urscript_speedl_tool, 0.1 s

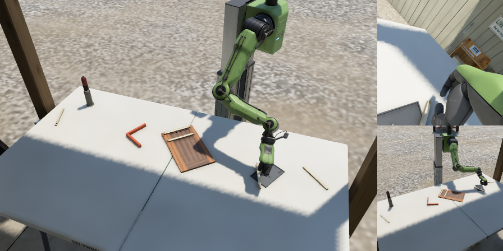R 338 1118 971, -16 98 -13, -14 -15 -98, 7, tips 17 31 106, 18 63 108, 6 43 74, -10 40 66. Base. Camera 1197, -1 65 76, 100 1 0

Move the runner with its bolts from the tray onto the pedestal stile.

speedl(in_tool([-0.009, -0.013, 0.003, 0.28, -0.05, 0.70]), a=5)
rq_move(237)
set_thumb([0.000, 0.000, 0.000])
set_index([0.000, 0.000, 0.000])
set_middle([0.000, 0.000, 0.000])
set_ring([0.000, 0.000, 0.000])
set_base([0.000, 0.000, 0.00])
